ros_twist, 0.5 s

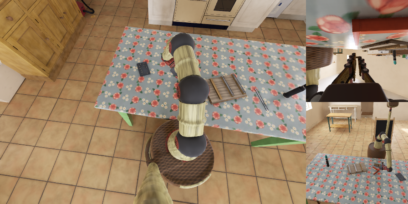R 431 -262 836, -87 -40 -30, 42 -91 0, 6. Base. Camera 37 171 1632, 38 -13 -92, -31 -95 0

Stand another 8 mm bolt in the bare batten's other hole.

twist: {linear: {x: -0.098, y: -0.116, z: 0.041}, angular: {x: 0.31, y: -0.67, z: -0.01}}
gripper: {position: 0.003}
cmd_vel: {linear: {x: 0.000, y: 0.000}, angular: {z: 0.000}}
